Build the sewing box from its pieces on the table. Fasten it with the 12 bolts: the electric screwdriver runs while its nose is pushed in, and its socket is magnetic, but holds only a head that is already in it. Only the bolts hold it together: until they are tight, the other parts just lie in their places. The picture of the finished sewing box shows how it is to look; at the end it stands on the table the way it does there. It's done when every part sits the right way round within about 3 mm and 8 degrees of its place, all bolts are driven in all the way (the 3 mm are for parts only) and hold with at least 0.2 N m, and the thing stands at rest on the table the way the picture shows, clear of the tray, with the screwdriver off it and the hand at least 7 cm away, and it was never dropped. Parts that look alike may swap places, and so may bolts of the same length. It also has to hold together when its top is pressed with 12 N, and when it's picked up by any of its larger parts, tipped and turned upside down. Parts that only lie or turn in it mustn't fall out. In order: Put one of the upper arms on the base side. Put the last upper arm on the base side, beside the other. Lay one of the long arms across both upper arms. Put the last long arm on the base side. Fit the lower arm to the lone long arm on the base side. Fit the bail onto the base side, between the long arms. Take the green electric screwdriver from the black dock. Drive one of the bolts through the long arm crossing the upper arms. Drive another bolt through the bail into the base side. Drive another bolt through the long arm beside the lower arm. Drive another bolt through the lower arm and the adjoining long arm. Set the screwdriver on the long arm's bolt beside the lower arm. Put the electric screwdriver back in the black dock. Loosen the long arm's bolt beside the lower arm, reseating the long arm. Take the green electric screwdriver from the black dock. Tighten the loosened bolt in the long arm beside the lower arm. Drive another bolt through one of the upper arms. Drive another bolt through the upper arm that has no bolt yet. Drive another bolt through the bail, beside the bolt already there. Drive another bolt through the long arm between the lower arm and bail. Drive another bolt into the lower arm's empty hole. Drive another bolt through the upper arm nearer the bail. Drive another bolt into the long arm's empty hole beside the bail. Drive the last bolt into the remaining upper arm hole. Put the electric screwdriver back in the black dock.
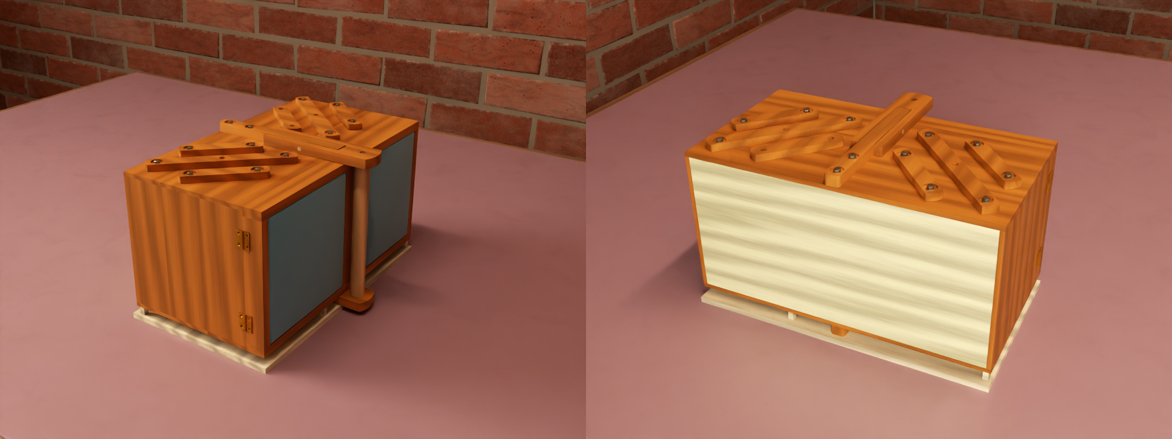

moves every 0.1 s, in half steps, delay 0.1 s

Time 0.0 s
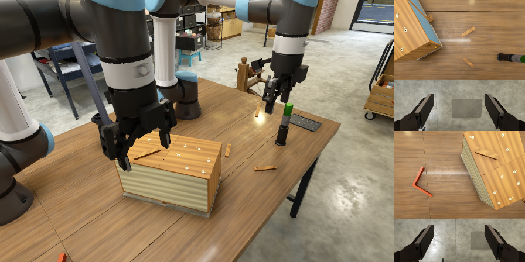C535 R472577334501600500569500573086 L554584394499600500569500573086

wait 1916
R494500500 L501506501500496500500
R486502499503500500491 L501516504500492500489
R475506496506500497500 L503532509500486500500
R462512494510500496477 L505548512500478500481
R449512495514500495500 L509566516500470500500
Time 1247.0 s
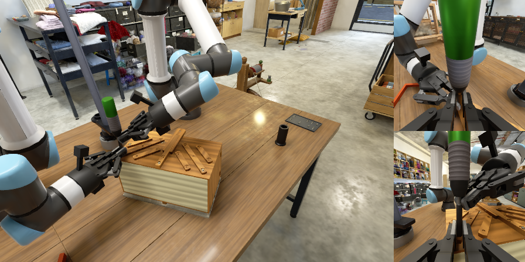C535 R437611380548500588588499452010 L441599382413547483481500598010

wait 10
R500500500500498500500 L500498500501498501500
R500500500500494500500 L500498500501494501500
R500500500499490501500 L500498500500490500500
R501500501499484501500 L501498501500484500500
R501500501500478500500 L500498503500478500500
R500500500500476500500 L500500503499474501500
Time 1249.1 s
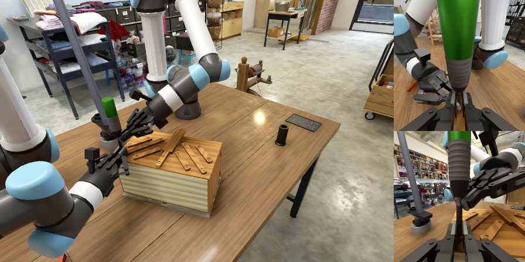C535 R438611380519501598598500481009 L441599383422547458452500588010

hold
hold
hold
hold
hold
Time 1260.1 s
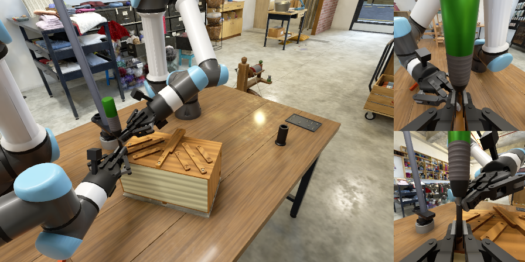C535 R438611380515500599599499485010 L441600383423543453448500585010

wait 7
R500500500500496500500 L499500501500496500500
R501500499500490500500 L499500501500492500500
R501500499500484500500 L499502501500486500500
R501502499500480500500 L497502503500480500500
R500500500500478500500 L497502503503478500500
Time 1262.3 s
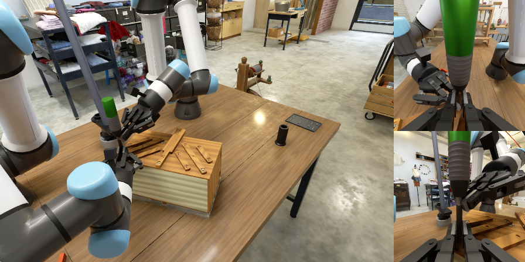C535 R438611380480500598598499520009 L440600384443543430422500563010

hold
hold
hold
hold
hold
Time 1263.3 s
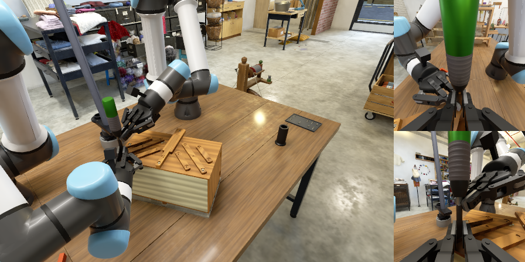C535 R438611380481500598598499519009 L440600384443543430422500563010

hold
hold
hold
hold
hold
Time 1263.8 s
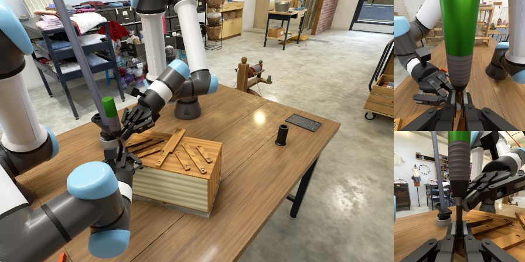C535 R438611380480500598598499520009 L440600384443543430422500563010

hold
L499500499500500500500
hold
hold
hold
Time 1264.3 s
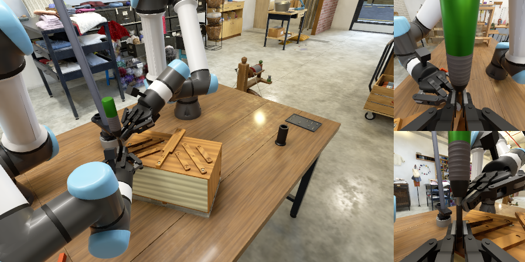C535 R438611380480500598598499520009 L440600384443544430422500563010

hold
hold
hold
hold
hold
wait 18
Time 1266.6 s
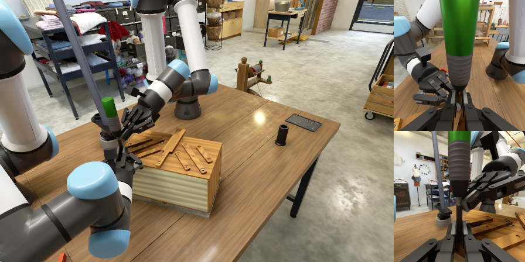C535 R438611380480500598598499520009 L440600384443544430422500563010

hold
hold
hold
hold
hold
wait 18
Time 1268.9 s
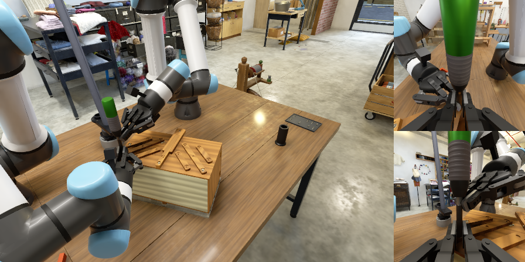C535 R438611380480500598598499520009 L440600384443544430422499563010

hold
hold
hold
hold
hold
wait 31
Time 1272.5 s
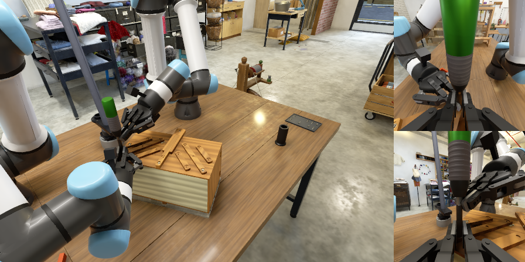C535 R438611380480500598598499520009 L440600384443544430422499563010

hold
hold
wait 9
L497500500500500500514
L500500500500500500511
hold
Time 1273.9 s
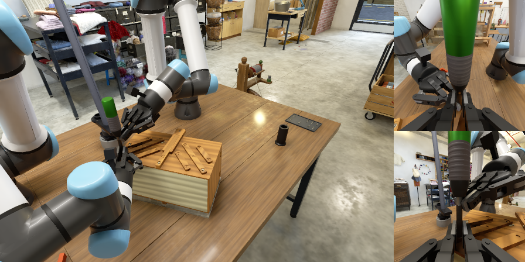C535 R438611380480500598598499520009 L440600384443544430422499563020

L500502500
hold
L500500500
hold
hold
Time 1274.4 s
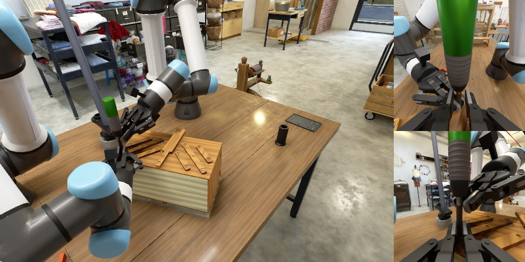C535 R438611380480500598598500520008 L440600384443544430422499563021

hold
L501500501
L504498504
L507496507
L508492512
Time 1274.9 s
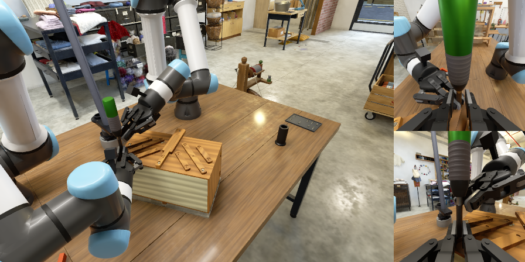C535 R438611380480500598598500520009 L440600384443544430422499563021

L512486516
L515482519
L516480520499502496500
L516478523497504491487
L516480520496508484500
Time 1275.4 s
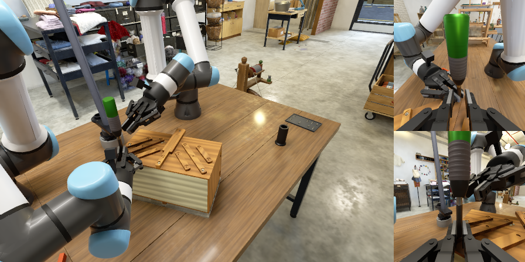C535 R438611380480500598598500520009 L444595389443544430423502564020

L514484515494512476500
L511490509490518466504
L510498505487522460508
L508500503487524457500
L508500503487526457506
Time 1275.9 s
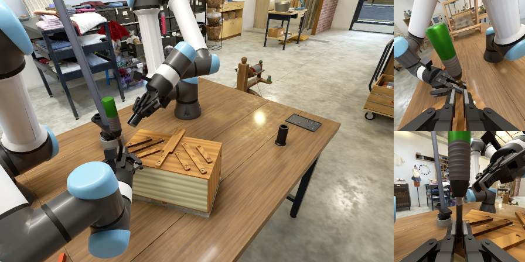C535 R438611380480500598598500520009 L447593392446553434438528573013

L507502505489530456500
L506500503489532456505
L506500503489532459500
L507500505489534459505
L507500505490536457500
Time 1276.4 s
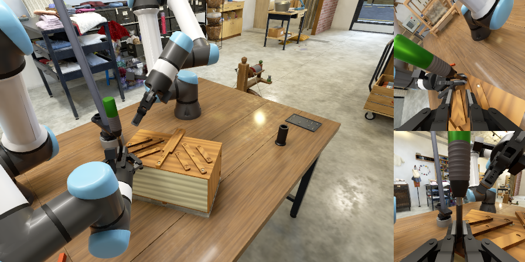C535 R438611380480500598598500520009 L449593393452566442479555581028

L507502505492538459506
L507502502492540461500
L507500502492540461505
L507502505493542463500
L505502506494542464505
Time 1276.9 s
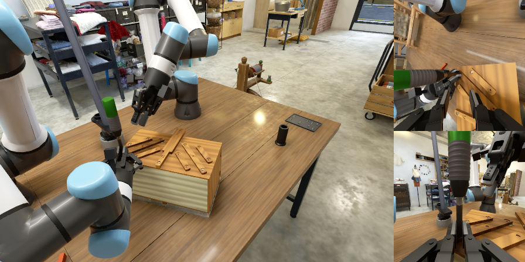C535 R438611380480500598598500520009 L451594394459578452531561573038

L506504503496544466500
L503504503496544466505
L503506503497544467500
L501506501498544469505
L501506501498546472500
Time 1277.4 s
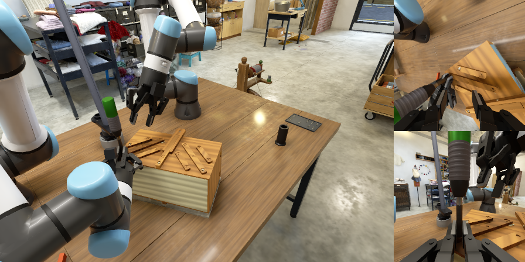C535 R438611380480500598598500520009 L452595395468587464575547547051

L503506503500546473504
L504506502501546475500
L504506502501546475500
L504506502502548476500
L504506502501550477500
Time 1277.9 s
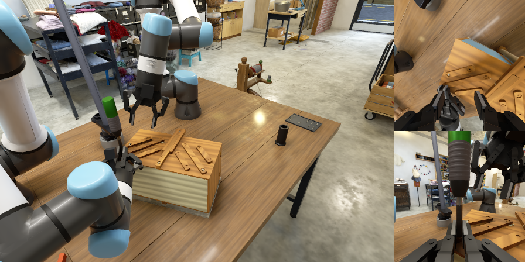C535 R438611380480500598598500520009 L453597396477594476597525506054

L503506503502550479500
L503506503505550479500
L504506502505552479500
L503506500506554480500
L503506503506552483500
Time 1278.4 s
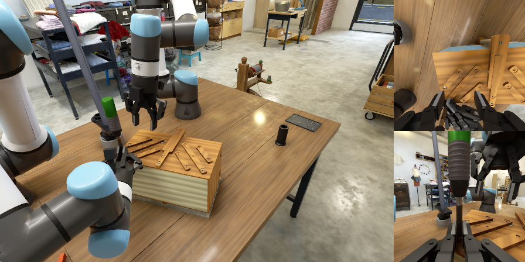C535 R438611380481500598598499519009 L454599396487598488591507459054

L503506503506552483500
L501508501508550485500
L503512500508544488500
L503520500507536490500
L501524501506526492500
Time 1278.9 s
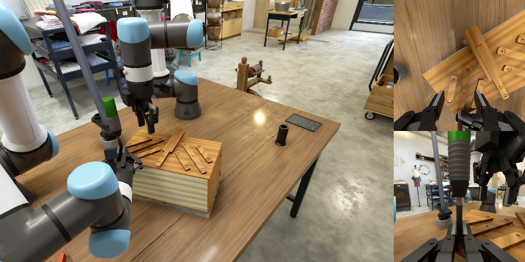C535 R438611380480500598598501520008 L455601397497600498563500423054

L501530501503514494500
L501528501500506497500
L500520500500502500500
L500514500
L500510500
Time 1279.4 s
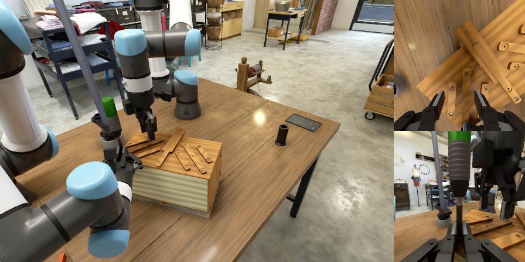C535 R438611380481500598598500519008 L455608397500600500555500416054

hold
hold
hold
hold
hold
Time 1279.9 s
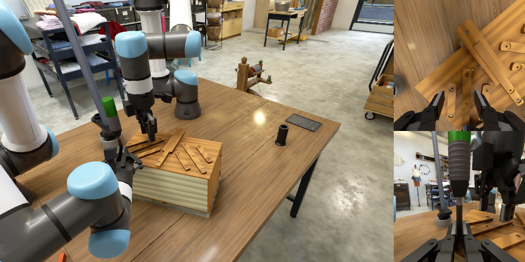C535 R438611380481500598598499519008 L455609397500600500555500417054

hold
hold
hold
hold
hold
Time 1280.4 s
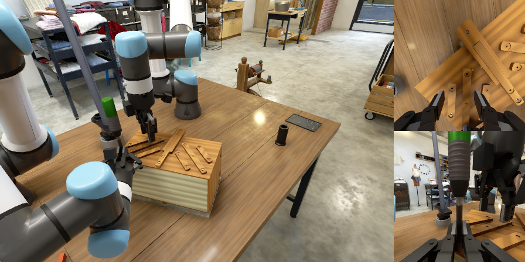C535 R438611380481500598598499519009 L455609397500600500555500417054

hold
hold
R500500500
hold
hold
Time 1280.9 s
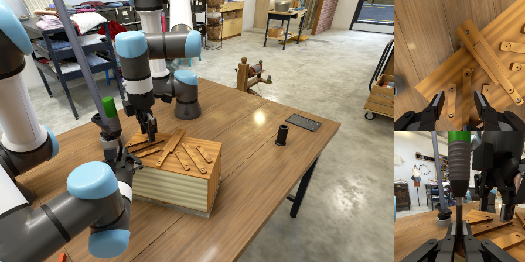C535 R438611380480500598598500520009 L455609397500600500555500417054

hold
hold
hold
hold
hold
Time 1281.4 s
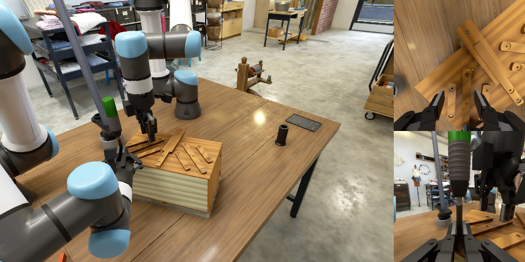C535 R438611380480500598598500520009 L455609397500600500555500417054

hold
hold
hold
hold
hold
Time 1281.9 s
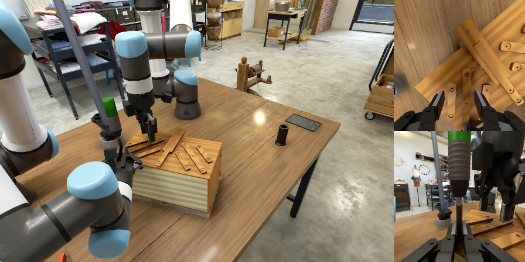C535 R438611380480500598598501520008 L455609397500600500555500417054

hold
hold
hold
hold
hold
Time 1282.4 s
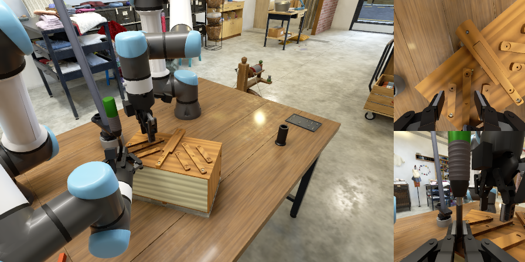C535 R438611380480500598598499520008 L455609397500600500555500417054

hold
hold
hold
hold
hold
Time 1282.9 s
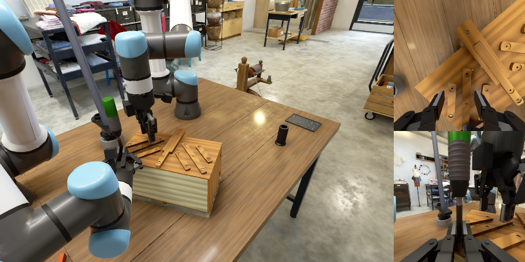C535 R438611380480500598598499520008 L455609397500600500555500417054

hold
hold
hold
hold
hold
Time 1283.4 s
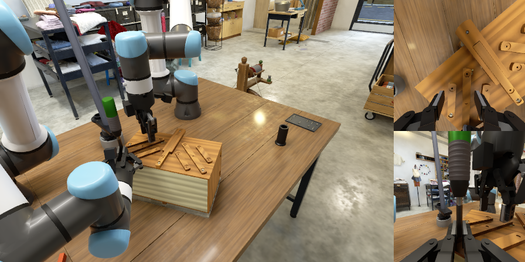C535 R438611380480500598598500520008 L455609397500600500555500417054

hold
hold
hold
hold
hold
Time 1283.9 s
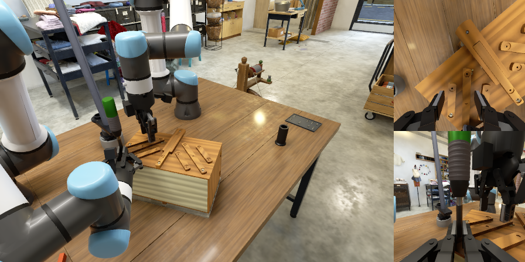C535 R438611380480500598598500520008 L455609397500600500555500417054

hold
hold
hold
hold
hold
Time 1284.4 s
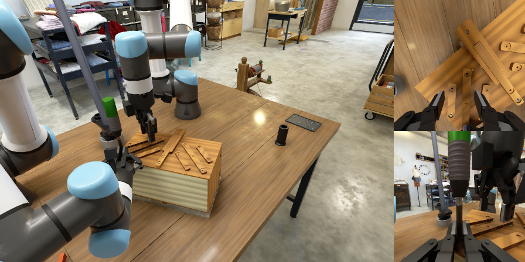C535 R438611380480500598598501520009 L455609397500600500555500417054

hold
hold
hold
hold
hold
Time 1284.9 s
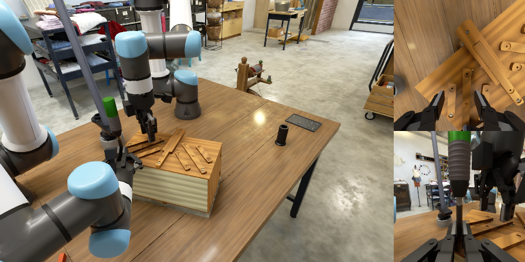C535 R438611380480500598598501520008 L455609397500600500555500417054

hold
hold
hold
hold
hold
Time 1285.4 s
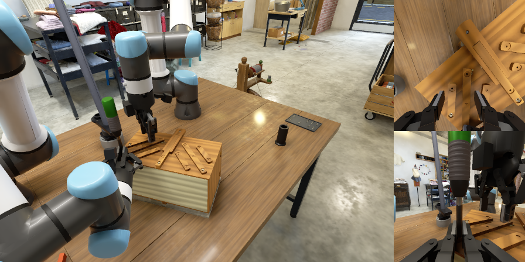C535 R438611380481500598598499519009 L455609397500600500555500417054

hold
hold
hold
hold
hold
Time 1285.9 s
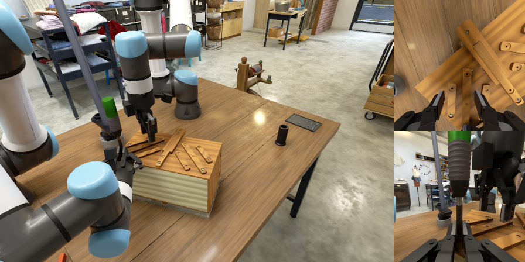C535 R438611380480500598598500520008 L455609397500600500555500417054

hold
hold
hold
hold
hold
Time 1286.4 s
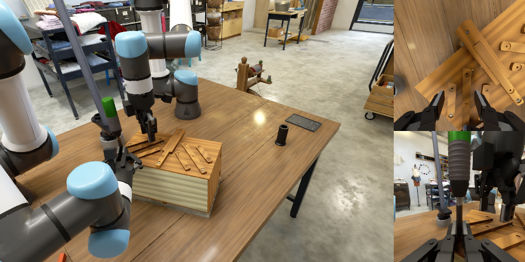C535 R438611380481500598598499519009 L455609397500600500555500417054

hold
hold
hold
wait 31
L499502499
L499508499
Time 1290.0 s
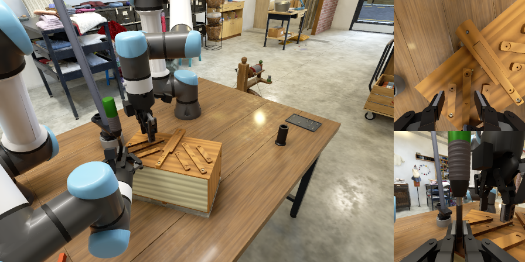C535 R438611380480500598598500520009 L455609397500600500555500417054

L500512500
L499512501
L499512501
L500510500
L501508501
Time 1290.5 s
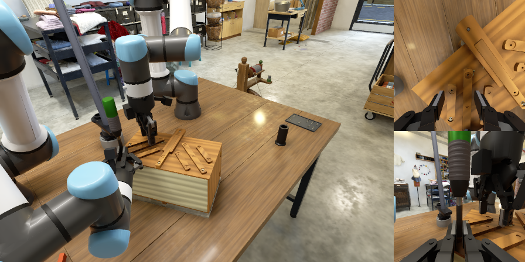C535 R438611380480500598598500520009 L455612397500600500555500417054

L501506501
L500506500
hold
L500502500
hold
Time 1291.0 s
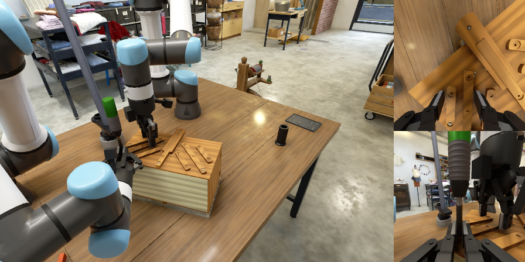C535 R438611380480500598598500520009 L455613397500600500555500417054

hold
hold
hold
hold
hold
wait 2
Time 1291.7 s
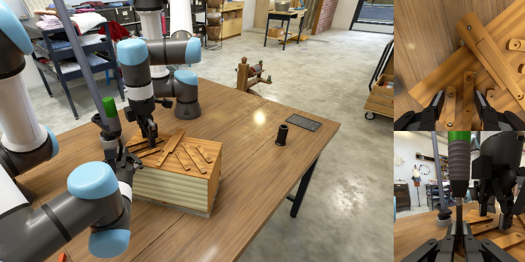C535 R438611380480500598598500520009 L455613397500600500555500417054

hold
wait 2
L499502499500498500460
L499502499500498500460
L500500500500500500460
L501500499499500499460
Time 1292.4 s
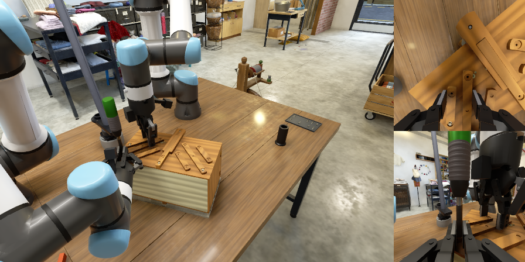C535 R438611380480500598598500520009 L455613397500600501556500417042

L503500497499500499460
L503500497499500499460
L503500497497500500460
hold
L503500497499500499500
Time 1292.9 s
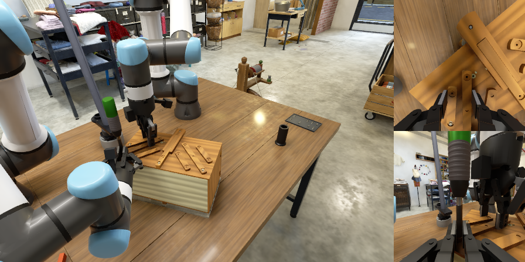C535 R438611380480500598598500520009 L455613397500600500555500417042

hold
hold
hold
hold
hold
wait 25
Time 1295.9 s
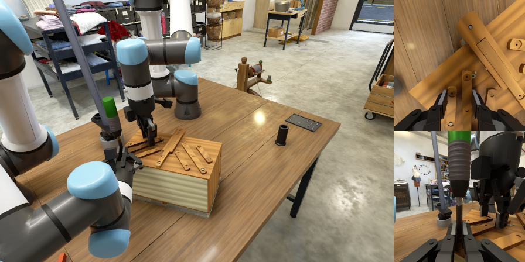C535 R438611380480500598598500520009 L455613397500600500555500417042

hold
hold
hold
hold
hold
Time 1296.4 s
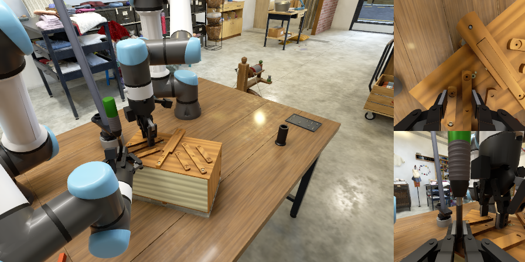C535 R438611380480500598598500520009 L455613397500600500555500417042

hold
hold
hold
hold
hold
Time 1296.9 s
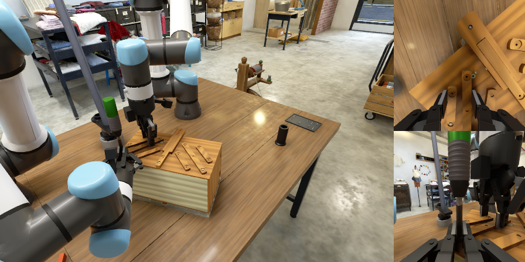C535 R438611380480500598598501520008 L455613397500600500555500417042

hold
hold
hold
hold
hold
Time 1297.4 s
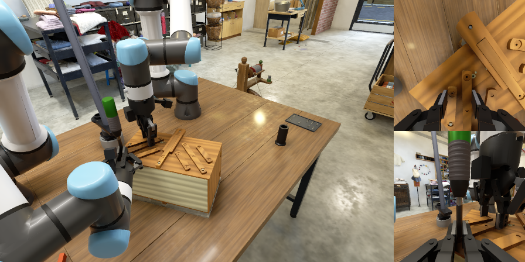C535 R438611380480500598598500520008 L455613397500600500555500417042

hold
hold
hold
hold
hold
